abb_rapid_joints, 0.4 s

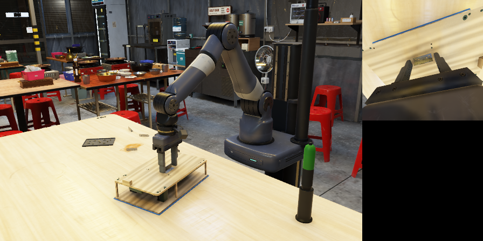R joints -3 43 78 0 58 -105, 558 23 846, 1 0 -100, 95 30 1, 60. Torso joints 430. Base. Camera 1183 888 1332, -60 -75 -29, -78 63 -3
MoveAbsJ [-2.6,43.1,78.5,0.0,58.4,-104.8], vmax, fine, tool0;
g_MoveTo 59.7;
Set_torso [430.0];
Set_base [0.0,0.0,0.0];

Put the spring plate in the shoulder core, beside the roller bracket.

MoveAbsJ [-2.5,42.2,78.2,0.0,59.5,-104.9], vmax, fine, tool0;
